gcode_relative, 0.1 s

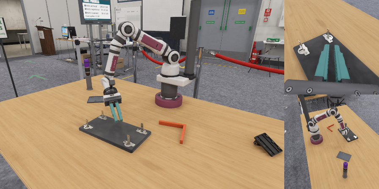R 433 -4 836, 46 77 -44, 84 -54 -6, 11. Camera 907 503 1232, -73 -57 -38, -62 79 0

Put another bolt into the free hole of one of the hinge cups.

G91 G1 X-10.4 Y-18.8 Z-0.9 A-2.3 B2.6 C-0.1 S11.2
